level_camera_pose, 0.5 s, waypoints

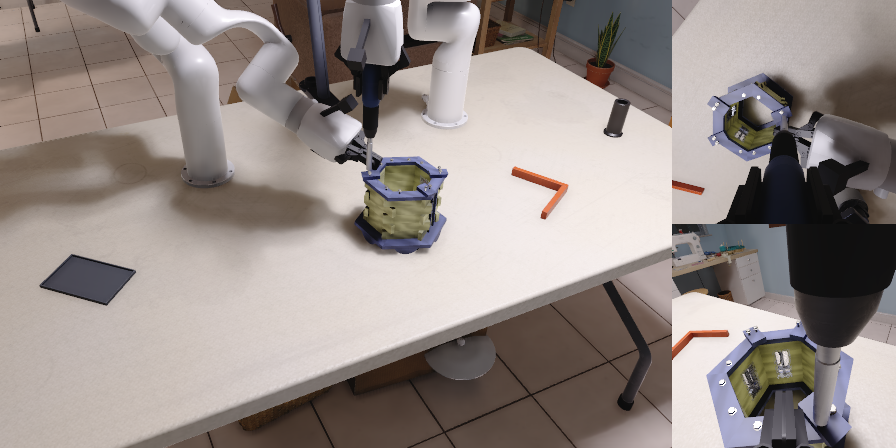R 67 656 1053, 83 36 -42, -49 11 -87, 0. L 63 479 1021, 1 100 1, -95 0 32, 34. Camera 1572, 0 62 79, 100 0 0
R517664513583536458451511413000 L516620505501600501405500532034

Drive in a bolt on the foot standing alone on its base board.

R516666514583538458451512414000 L516620505500600501405500532000
